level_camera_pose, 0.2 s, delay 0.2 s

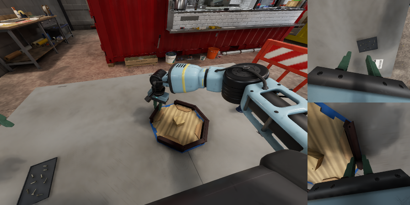R 25 475 433, 0 100 0, -89 0 45, 20. L -436 258 143, 0 100 0, -4 0 -100, 45. Base. Head -14 45. Camera 516, 0 71 71, 100 0 0
R506619358500600500411500545020 L391564286500600500496500400045 B500500500 E500500

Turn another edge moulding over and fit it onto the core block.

R506619358500600500411500545013
